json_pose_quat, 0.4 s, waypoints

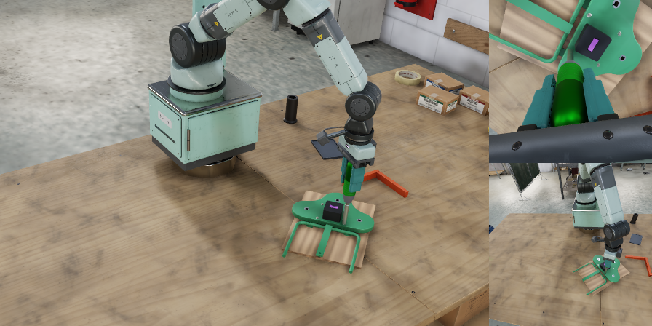R 478 127 912, 0 2 -100, -97 25 0, 32. Camera 1353 -860 1736, -68 51 -52, 57 82 5
{"arm": {"position": [0.478, 0.127, 0.912], "rotation": [0.005, -0.612, 0.791, 0.007], "gripper": 0.032}}

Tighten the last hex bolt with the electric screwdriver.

{"arm": {"position": [0.478, 0.127, 0.907], "rotation": [0.005, -0.612, 0.791, 0.005], "gripper": 0.000}}
